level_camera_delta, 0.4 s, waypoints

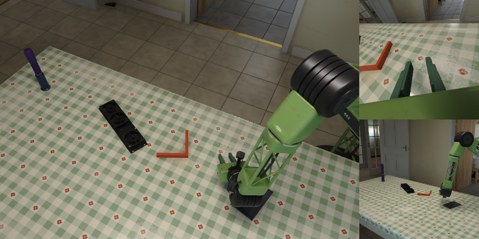R 183 1045 651, -15 44 89, 99 2 16, 31. Base. Camera 1084, 0 78 63, 100 0 0

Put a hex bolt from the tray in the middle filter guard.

R500500500 B444557552
